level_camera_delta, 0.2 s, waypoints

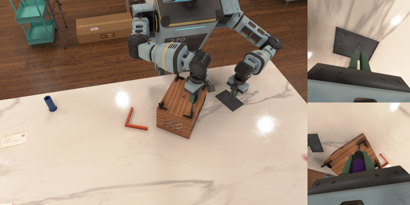R 181 801 705, 1 100 0, -70 1 -72, 29. L 470 1027 921, 0 100 0, 65 0 -76, 8. Base. Camera 1082, -1 76 65, 100 1 0

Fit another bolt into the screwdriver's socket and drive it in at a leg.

R500505500500500500471 L500500500500500500501 B500500500
